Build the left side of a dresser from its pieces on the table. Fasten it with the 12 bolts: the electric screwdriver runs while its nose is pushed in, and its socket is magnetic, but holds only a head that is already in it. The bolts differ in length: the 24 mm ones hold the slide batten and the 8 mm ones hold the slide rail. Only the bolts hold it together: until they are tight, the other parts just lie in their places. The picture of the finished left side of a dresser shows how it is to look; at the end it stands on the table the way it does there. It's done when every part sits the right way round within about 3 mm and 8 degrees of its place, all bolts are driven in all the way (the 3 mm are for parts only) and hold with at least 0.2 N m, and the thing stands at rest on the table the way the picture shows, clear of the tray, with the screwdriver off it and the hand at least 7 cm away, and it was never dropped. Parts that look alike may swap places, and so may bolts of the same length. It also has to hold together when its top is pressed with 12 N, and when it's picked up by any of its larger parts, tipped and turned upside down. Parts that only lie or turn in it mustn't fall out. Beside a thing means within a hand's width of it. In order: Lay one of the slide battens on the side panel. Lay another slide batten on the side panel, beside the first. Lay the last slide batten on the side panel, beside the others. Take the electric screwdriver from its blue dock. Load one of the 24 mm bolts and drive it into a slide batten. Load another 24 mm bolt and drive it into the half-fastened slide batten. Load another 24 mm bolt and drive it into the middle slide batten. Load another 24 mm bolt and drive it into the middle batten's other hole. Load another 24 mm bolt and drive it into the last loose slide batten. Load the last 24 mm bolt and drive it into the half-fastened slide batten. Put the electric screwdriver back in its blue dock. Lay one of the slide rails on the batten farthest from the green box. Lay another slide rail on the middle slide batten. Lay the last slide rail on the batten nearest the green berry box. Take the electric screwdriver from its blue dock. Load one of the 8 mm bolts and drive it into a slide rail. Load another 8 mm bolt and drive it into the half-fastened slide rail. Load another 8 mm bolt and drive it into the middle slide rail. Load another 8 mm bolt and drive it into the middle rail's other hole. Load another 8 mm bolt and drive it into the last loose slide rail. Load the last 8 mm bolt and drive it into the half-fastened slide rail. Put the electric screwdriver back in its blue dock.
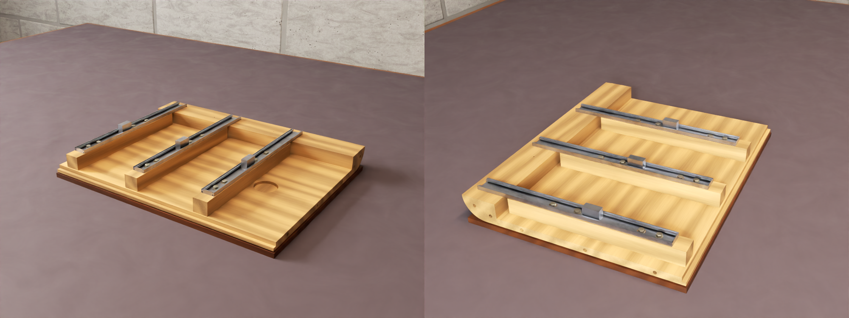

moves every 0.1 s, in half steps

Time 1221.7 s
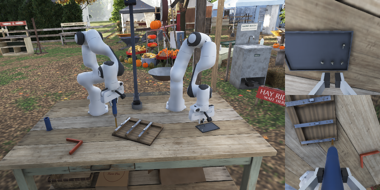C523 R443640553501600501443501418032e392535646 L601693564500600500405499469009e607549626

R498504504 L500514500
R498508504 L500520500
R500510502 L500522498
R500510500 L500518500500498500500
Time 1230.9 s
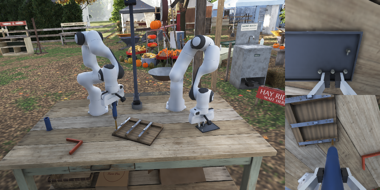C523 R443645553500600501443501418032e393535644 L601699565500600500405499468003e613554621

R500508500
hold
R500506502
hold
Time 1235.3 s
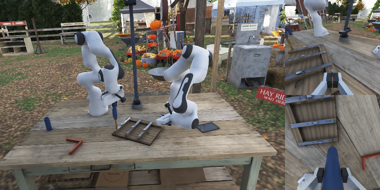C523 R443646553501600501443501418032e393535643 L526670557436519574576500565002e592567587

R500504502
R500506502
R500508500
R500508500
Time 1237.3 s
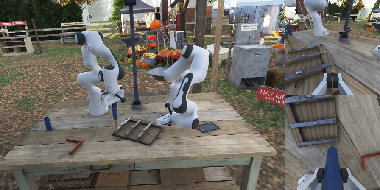C523 R443647553500600501443501418032e393535643 L526670557436519574576500565002e592567587

R500492502
R498480502
R498468500
R512450499
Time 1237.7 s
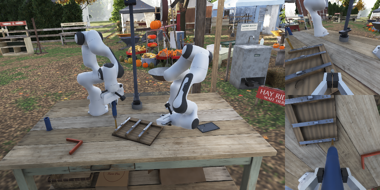C523 R443642553501600501443501418032e392535645 L526670557436519574576500565002e592567587

R532434502
R556430502
R578440503
R594456503
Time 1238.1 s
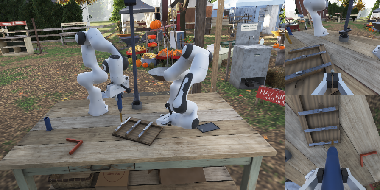C523 R453630554500600501443501418032e393535647 L526670557436519574576500565002e592567587

R600464503
R600468503
R600470503
R602472504
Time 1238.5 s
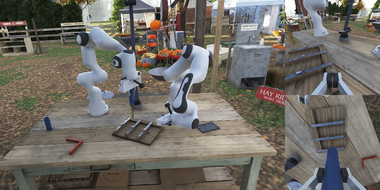C523 R477623555500600501443501418032e398536639 L526670557436519574576500565002e592567587

R600472503
R600472503
R602472504
R602472504
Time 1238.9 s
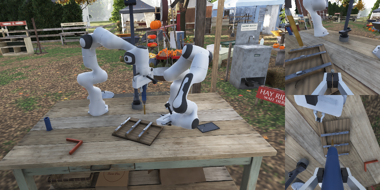C523 R499617556500600501443501418032e405539628 L526670557436519574576500565002e592567587

R602474506
R602478504
R600486505
R582498503
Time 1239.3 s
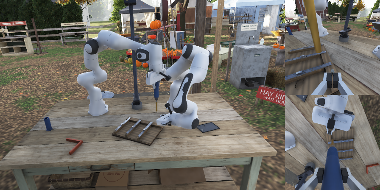C523 R518613556500600501443501418032e415545616 L526670557436519574576500565002e592567587

R558516503
R530526499
R510526499500500500500
R502516500
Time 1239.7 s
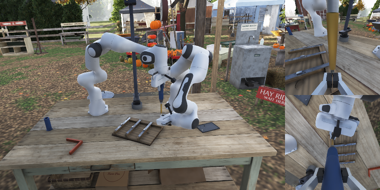C523 R526618557500600501443501418032e420550612 L526670557436519574576500565002e592567587

R500508500
R500504500
R498502500
R498502500
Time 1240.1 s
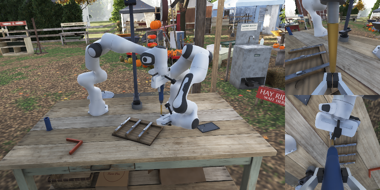C523 R526620557500600501443501418032e421550611 L526670557436519574576500565002e592567587

R500500500
R500500500
R500502500
hold
hold
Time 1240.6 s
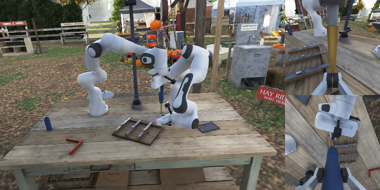C523 R526620557500600501443501418032e421550611 L526670557436519574576500565002e592567587

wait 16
R500502500
R498502502
hold
R498502502
R500502500
R500502498
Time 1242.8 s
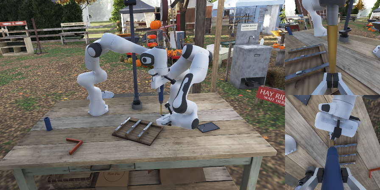C523 R526620557501600500443501418032e420549612 L526670557436519574576500565002e592567587

R502502496
hold
R500504500
hold
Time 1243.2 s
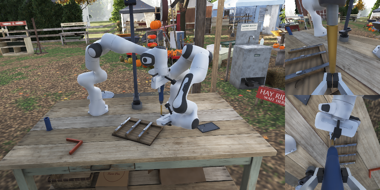C523 R526620556500600501443501418032e421550611 L526670557436519574576500565002e592567587

hold
hold
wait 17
R500506500
R500508500
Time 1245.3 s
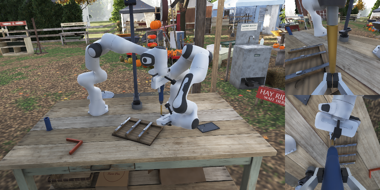C523 R526620556500600501443501418032e421550611 L526670557436519574576500565002e592567587

R500510500
hold
hold
hold
R500506500
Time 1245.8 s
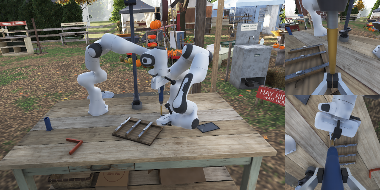C523 R526621556500600501443501418032e421550611 L526670557436519574576500565001e592567587

hold
hold
hold
R500500498
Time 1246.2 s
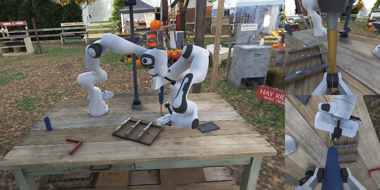C523 R526621557500600501443501418032e421550611 L526670557436519574576500565002e592568586

R500494498
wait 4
R500498500
hold
hold
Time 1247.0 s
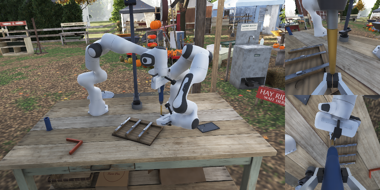C523 R526621556500600501443501418032e421550611 L526670557436519574576500565002e592567587

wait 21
R500498500498500500500
hold
hold
hold
hold
hold
hold
hold
hold
hold
hold
hold
hold
hold
hold
hold
hold
hold
L500500502500500500515
L500500502500500500512
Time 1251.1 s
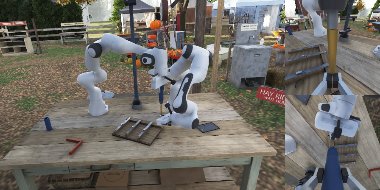C523 R526621556500600501443501418032e421550611 L526670557436519574576500565002e592567587

hold
L500500500
hold
R500498500
hold
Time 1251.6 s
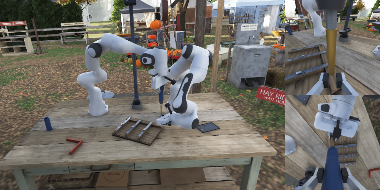C523 R526621556500600500443500418032e421550611 L526670557436519574576500565014e592567587

hold
R500496500 L502500498
R500494500 L512498487
R498494502 L527496477498500502500e516510500
R487492511 L547496473483504510500
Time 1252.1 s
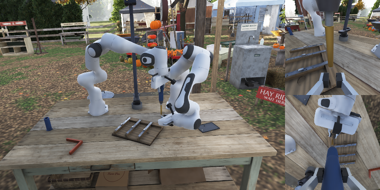C523 R526620557500600500443500418032e420550611 L530669554436520574576502565014e594568587

R470494519 L561500479466508518500
R445500520500506500500 L562504489453512525500
R422512515502514500500 L559510499447516526496
R405520507502522500500 L552510504445520526500
